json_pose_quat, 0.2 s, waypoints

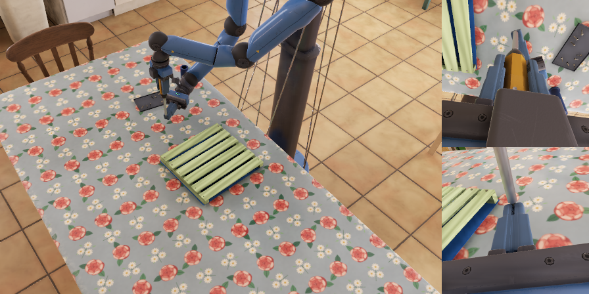R 473 -155 88, 85 49 -18, 50 -87 0, 1. L 485 -150 250, 0 0 -100, 4 -100 0, 29. Base. Camera 1132 1090 1414, -41 -54 -74, -81 59 2
{"right": {"position": [0.473, -0.155, 0.088], "rotation": [0.165, -0.742, -0.199, -0.619], "gripper": 0.001}, "left": {"position": [0.485, -0.150, 0.250], "rotation": [0.001, -1.000, -0.019, 0.001], "gripper": 0.029}, "base": [0.000, 0.000, 0.000]}

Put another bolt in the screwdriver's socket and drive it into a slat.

{"right": {"position": [0.473, -0.156, 0.089], "rotation": [0.166, -0.741, -0.202, -0.619], "gripper": 0.000}, "left": {"position": [0.485, -0.149, 0.250], "rotation": [-0.002, -0.992, 0.130, 0.003], "gripper": 0.000}, "base": [0.000, 0.000, 0.001]}
